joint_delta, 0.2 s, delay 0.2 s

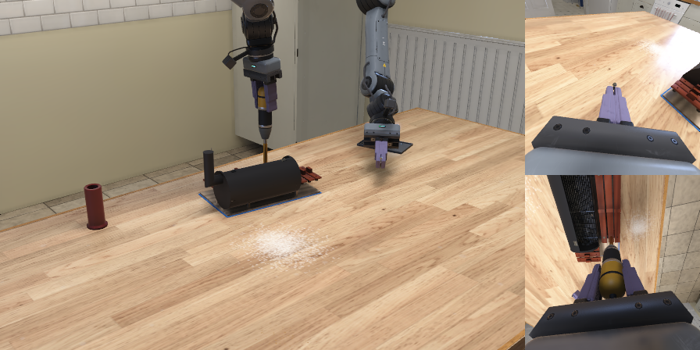R joints 66 52 -117 121 -48 -32 58, 263 -206 219, 1 12 -99, -100 1 0, 36. L joints 26 13 -91 41 21 18 -130, 473 9 68, 58 -69 -43, -76 -64 0, 2. Torso joints 665. Base. Camera 1430 -1188 647, -71 59 -38, 64 77 -1

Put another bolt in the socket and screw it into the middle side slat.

R501506500499503505492464 L500500500499500501500498 B500500500
